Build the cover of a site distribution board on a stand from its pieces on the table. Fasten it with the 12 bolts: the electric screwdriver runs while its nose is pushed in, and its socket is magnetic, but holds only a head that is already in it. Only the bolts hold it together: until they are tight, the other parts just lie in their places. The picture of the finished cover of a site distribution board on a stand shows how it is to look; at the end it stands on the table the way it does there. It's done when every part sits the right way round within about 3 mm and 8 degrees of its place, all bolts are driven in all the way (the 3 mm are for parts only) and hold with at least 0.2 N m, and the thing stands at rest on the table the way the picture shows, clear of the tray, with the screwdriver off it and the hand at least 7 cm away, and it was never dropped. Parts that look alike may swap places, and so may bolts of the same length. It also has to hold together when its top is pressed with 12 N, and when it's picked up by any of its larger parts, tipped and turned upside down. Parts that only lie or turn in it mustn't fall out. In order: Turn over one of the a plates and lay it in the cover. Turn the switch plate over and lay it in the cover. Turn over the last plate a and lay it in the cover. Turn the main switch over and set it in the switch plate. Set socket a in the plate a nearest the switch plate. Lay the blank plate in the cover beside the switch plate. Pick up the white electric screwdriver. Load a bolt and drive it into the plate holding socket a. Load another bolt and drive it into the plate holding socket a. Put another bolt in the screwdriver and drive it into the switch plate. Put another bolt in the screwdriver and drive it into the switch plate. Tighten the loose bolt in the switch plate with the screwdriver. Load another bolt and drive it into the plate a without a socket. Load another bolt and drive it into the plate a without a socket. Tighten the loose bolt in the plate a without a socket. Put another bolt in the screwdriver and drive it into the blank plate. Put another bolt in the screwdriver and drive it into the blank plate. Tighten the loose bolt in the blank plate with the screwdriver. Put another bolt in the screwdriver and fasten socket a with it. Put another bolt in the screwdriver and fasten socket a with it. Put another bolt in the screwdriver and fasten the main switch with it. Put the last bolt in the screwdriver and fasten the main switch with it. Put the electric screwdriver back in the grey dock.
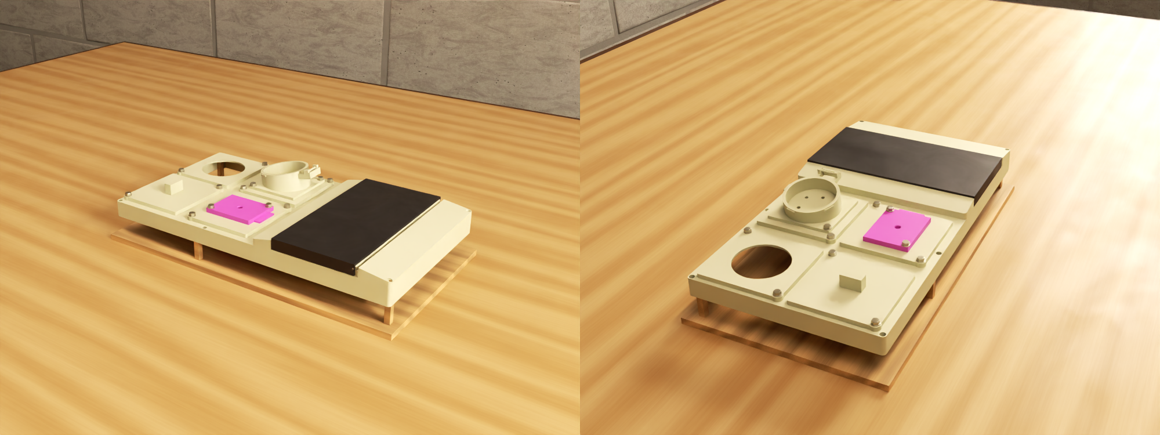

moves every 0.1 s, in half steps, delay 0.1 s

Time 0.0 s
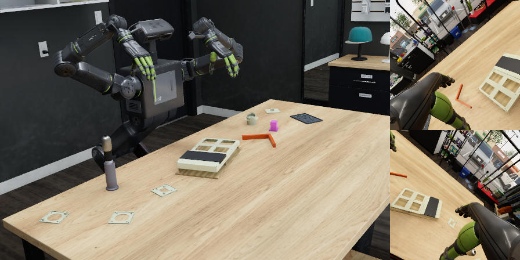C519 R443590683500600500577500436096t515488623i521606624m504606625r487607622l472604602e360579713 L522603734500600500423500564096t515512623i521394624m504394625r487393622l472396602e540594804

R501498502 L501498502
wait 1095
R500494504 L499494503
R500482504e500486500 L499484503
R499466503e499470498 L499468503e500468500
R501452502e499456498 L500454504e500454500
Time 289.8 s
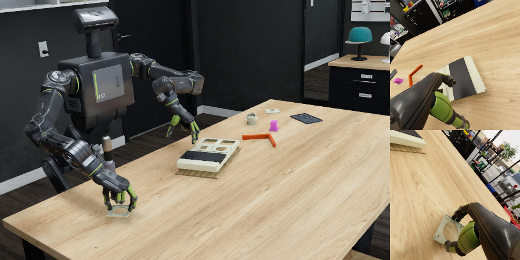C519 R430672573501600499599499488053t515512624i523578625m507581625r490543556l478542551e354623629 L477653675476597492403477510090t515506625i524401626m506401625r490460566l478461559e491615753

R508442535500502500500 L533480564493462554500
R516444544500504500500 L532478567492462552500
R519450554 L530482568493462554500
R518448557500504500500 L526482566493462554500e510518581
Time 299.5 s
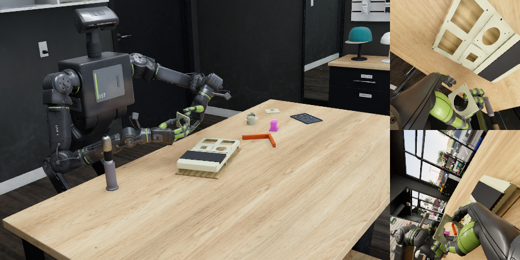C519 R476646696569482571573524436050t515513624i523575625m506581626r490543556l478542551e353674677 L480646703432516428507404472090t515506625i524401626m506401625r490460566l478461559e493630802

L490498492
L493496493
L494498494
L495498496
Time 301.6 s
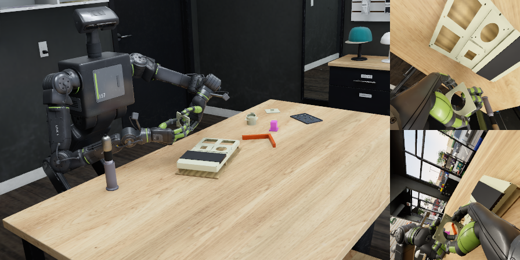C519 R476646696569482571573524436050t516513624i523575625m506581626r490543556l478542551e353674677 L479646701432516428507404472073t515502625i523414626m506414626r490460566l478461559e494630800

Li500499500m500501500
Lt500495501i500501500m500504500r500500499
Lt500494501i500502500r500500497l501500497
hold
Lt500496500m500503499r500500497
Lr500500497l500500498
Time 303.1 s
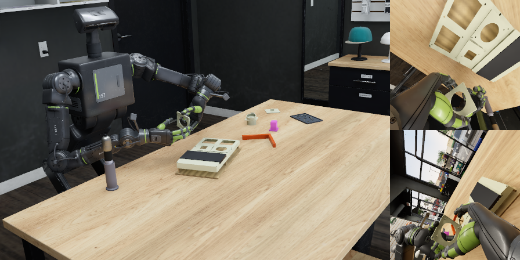C519 R474647694569482571573524436086t515496625i523598625m507597626r490540566l479539557e351673675 L479646701432516428507404473070t515500624i524415625m506415625r490458559l479459554e494630800

R468504470l500500502
R473504475
R481502484
R488500491
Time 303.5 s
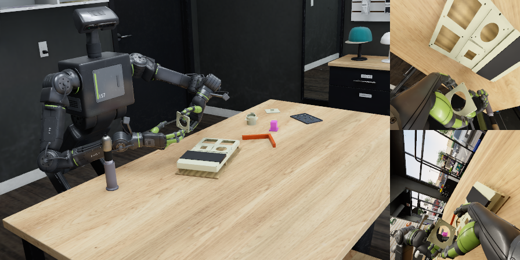C519 R468648688569482571573524435086t515496625i523598625m507597626r490540566l479539560e344669668 L479646701432516428507404472070t515500624i524415625m506415625r490458559l479459554e494630800

hold
hold
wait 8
R496496500 L498498501499500498500
R492488495497500502500 L503498501500504496500
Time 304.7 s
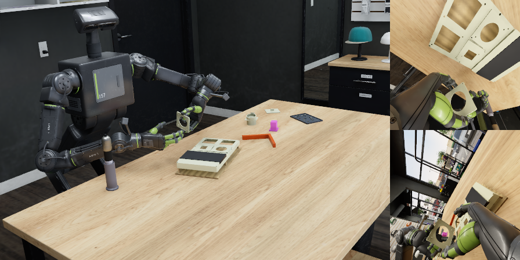C519 R467648687568482571573524436086t515496625i523598625m507597626r490540566l479539560e342668667 L479646701432516428507404473070t515500624i524415625m506415625r490458559l479459554e494630800

R488478488491498505500 L510498501500508488500
R478462476485498509500 L522500501501516478500
R467446466479496515500e487462440 L531504500504522469500
R458432455474496518500 L538504500506526464500
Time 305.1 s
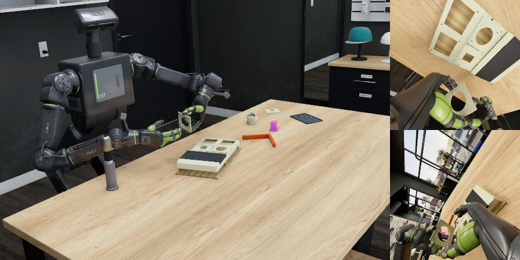C519 R464644684569490572572523435086t515496625i523598625m507597626r490540566l479539560e341666663 L482646701429522433496404472070t515500624i524415625m506415625r490458559l479459554e494629798

R451422448469494522500 L540502501505530459500
R450422446467494523500 L542502503504532457500
R452430445467494523500 L543502502503534456500
R448442443464494525500 L544502503505534455500
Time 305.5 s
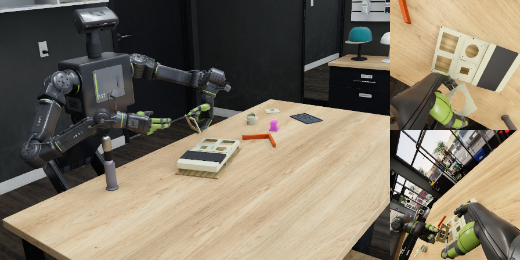C519 R453628672565520573571519432086t515496625i523598625m507597626r490540566l479539560e336644640 L492649702427549453458413475070t515500624i524415625m506415625r490458559l479459554e498622790

R442450440461492529500 L543502504505532455500
R437456435459492530500 L541502505504532457500
R436462434457492529500 L540504504504532457500
R437468435457492529500 L540504504503530456500t499494501
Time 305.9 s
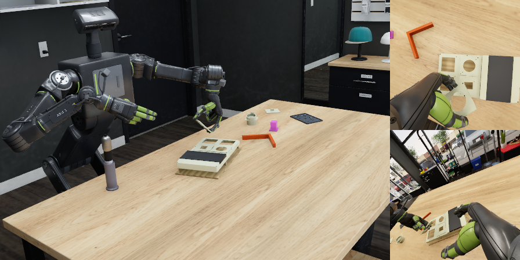C519 R440619657553554565571513431087t515496625i523598625m507597626r490540566l479539560e328623632 L502650704437573473427433487070t515500624i524415625m506415625r490458559l479459554e499617787

R439474434458492531500 L540504504503532456500e504480502
R440486433456492532500 L539502506505532455500
R440500433456492532500 L539502506505532455500
R445518437459494530500 L538506505503534456500t501495501
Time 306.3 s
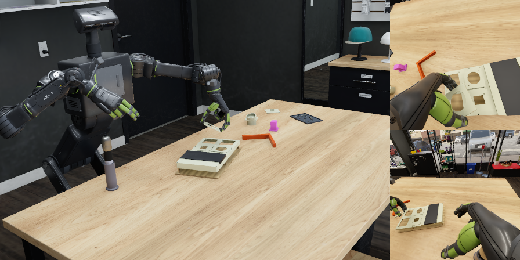C519 R426616641534583545573507432087t515496625i523598625m507597626r490540566l479539560e325613631 L512652705461591489408461505070t515500625i524415625m506415625r490458559l479459554e500614788

R448530443461494529500 L540508504504534457500
R448540445460494527500 L538510505504530460500
R447546448462494526500 L532512506503526463500
R454546456467494523500 L522514505502520473500
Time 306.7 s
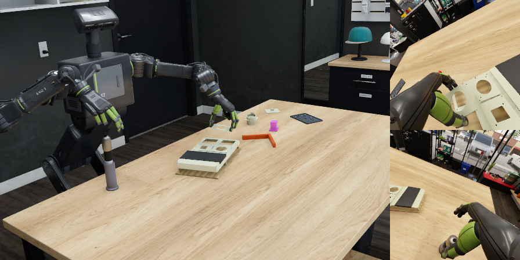C519 R413624627513597519575503433087t515496625i523598625m507597626r490540566l479539560e318609633 L522655706489599498404490528070t515500625i524415625m506415625r490458559l479459554e499614791

R463542462472496520500 L514516503501512483500
R474530474481496514500 L506516501499506491500
R484516486489498509500 L501510502
R492506495 L499504503
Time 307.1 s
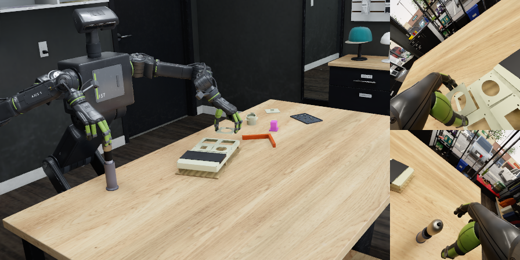C519 R406632619501600502577501436087t515496625i523598625m507597626r490540566l479539560e314607635 L525658706500600500407500536070t515500625i524415625m506415625r490458559l479459554e499615793

R498500501
hold
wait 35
Lt500495500
hold
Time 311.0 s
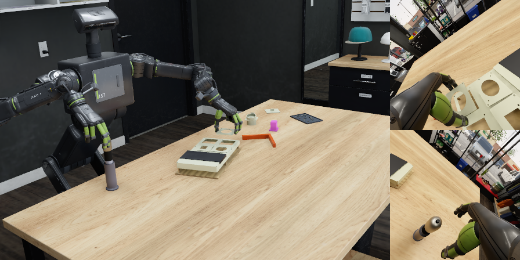C519 R405633618499600500577501436087t515496625i523598625m507597626r490540566l479539560e314607635 L525659706500600499407501536070t515500625i524415625m506415625r490458559l479459554e499615793

hold
hold
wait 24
L500502500
L500506500
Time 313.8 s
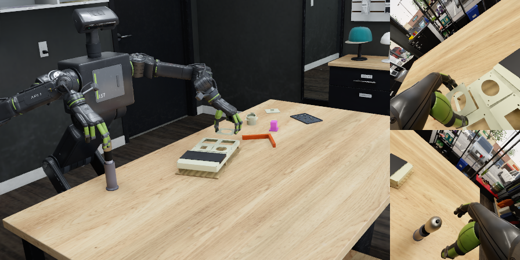C519 R405633618499600500577501436087t515496625i523598625m507597626r490540566l479539560e314607635 L525659706500600499407501536070t515500624i524415625m506415625r490458559l479459554e499615793

L501514502
L503520501499502498500
L503524498
L503526498
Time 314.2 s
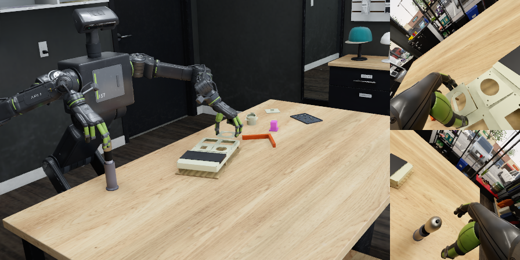C519 R405633618499600500577501436087t515496625i523598625m507597626r490540566l479539560e314607635 L525664706501600499407501536070t515500624i524415625m506415625r490458559l479459554e499617793

L502522499
L502518499
L500512500e500500500
L498510501
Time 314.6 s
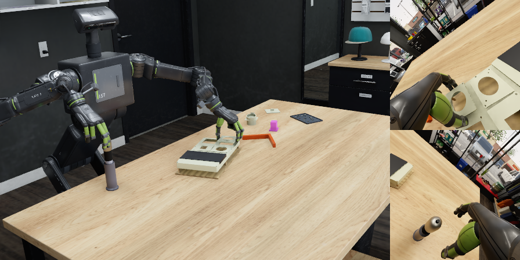C519 R405633618499600500577501436087t515496625i523598625m507597626r490540566l479539560e314607635 L526668705501600499407501536070t515500624i524415625m506415625r490458559l479459554e498619792

L499504503
L499502503
hold
L499500503t500496501i500502500m500502500
Lt500498500i500501500m500501500
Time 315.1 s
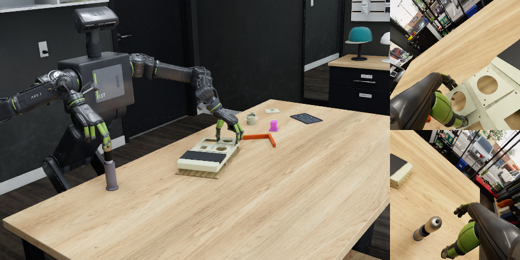C519 R405633618499600500577501436087t515496625i523598625m507597626r490540566l479539560e314607635 L526669705501600499407501536070t515500624i524415625m506415625r490458559l479459554e498619792

Lt500501500i500499500m500499500
Lt500503500i500497500m500497500
Lt500504500i500495500m500496500
hold
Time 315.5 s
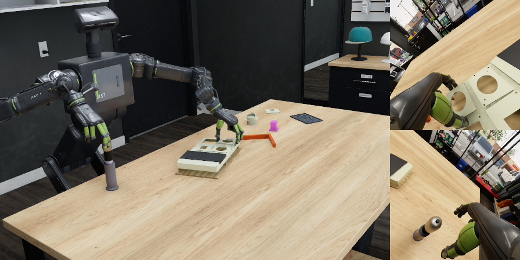C519 R405633618499600500577501436087t515496625i523598625m507597626r490540566l479539560e314607635 L526669705501600499407501536075t515503624i524413626m506413626r490458559l479459554e498619792

Lt500499500i500494500m500493500r500500502l500500502
Lt500496500r500502503l500501502
L497498502r500502503l500502503
L495498503r500501503l500501502
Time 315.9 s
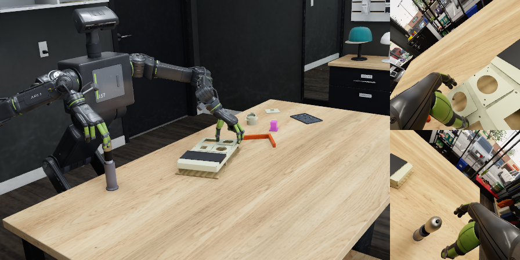C519 R405633618499600500577501436087t515496625i523598625m507597626r490540566l479539560e314607635 L526669705501600499407501536081t515502625i524406626m506406626r490459561l479460556e498619792

L493500504l500500502
L491500505r500500502l500500502
L491500505r500500502
L493498504
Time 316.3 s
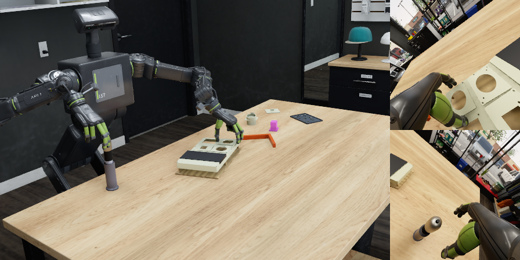C519 R405633618499600500577501436087t515496625i523598625m507597626r490540566l479539560e314607635 L525670706501600499407501536080t515500624i524406626m506406626r490460564l479461558e498619793

L493498504
L493496504
L496492505t499504500i500497500m500497500
L498482504
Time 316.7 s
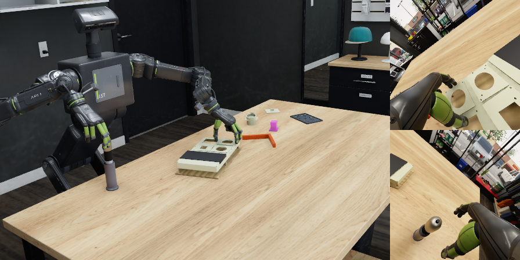C519 R405633618499600500577501436087t515496625i523598625m507597626r490540566l479539560e314607635 L523669706501600499407501536080t515501624i524406626m506405626r490460565l479461559e498619794

L499472503t500502500
L499460503i500499500l500500501
L499450503r500500501
L499456503
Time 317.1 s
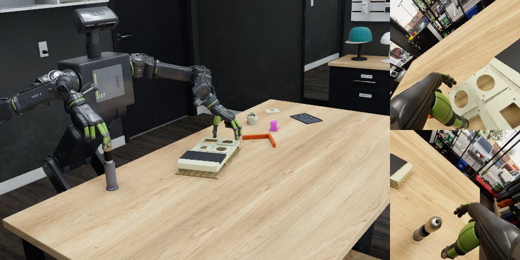C519 R405633618499600500577501436087t515496625i523598625m507597626r490540566l479539560e314607635 L523663707501600499407501536086t515503624i524403626m506403626r490460565l479461559e499616794

L499470503
L501484502
hold
L499498503
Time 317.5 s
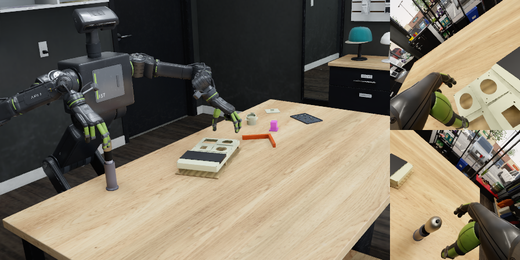C519 R405633618499600500577501436087t515496625i523598625m507597626r490540566l479539560e314607635 L523657707501600499407501536086t515503624i524403626m506403626r490460566l479461560e499615794

hold
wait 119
L504498507
L514498515t500499500i500501500m500501500
L527500528t500488500i500511500m500511500e501490528
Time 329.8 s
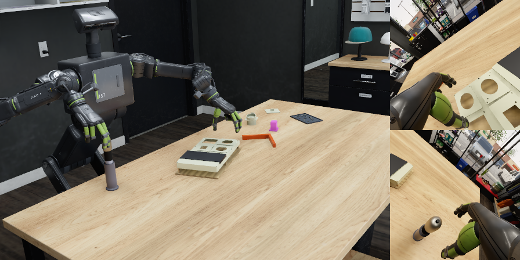C519 R405633618499600500577501436087t515496625i523598625m507597626r490540566l479539560e314607635 L524657708501600499407501536085t515503625i524403626m506403626r490460566l479461560e499615795

L538502542i500511500
L551502556t500493500i500506500m500506500
L560502564498498501500t500496500i500501500m500502500r500500499l500500499
L565502571t500495500i500502500m500503500r500500497l500500497
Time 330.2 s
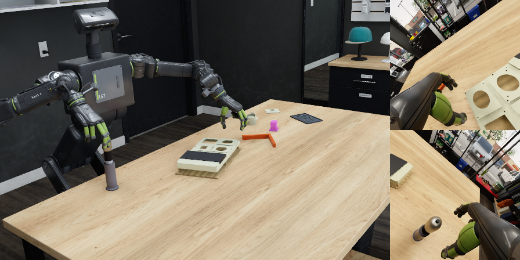C519 R405633618499600500577501436087t515496625i523598625m507597626r490540566l479539560e314608635 L533658717501600499407501536065t515493625i524412626m506412626r490460566l479461560e498613802

L566500577l501500497
L569500577499498498500t500496500i500503500m500503500r500500497
L570502576t500496500i500504500m500504500r500500497l500499498e489486540
L571502574t500503500i500501500m500500499r500500502l500500502
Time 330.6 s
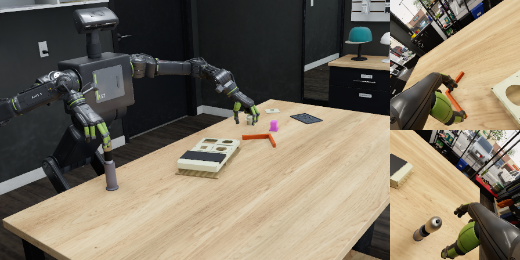C519 R405633618499600500577501436087t515496625i523598625m507597626r490540566l479539560e314608635 L550659735501600498406501535056t515487625i524416626m506416626r490460562l479461556e495611816

L572500575500498500500m500499500r500500502l500500502
L571500574r500499503l500501502
L573500573r500500502l500500502
L572500571501498497500
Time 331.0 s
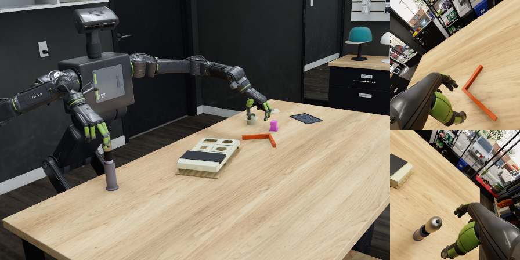C519 R406633618499600500577501436087t515496625i523598625m507597626r490540566l479539560e314608635 L566660751500600498406501534060t515491625i524416626m506415626r490459565l479461559e494610819

L573500573
L565500568500498500500
L557500561
L540498546
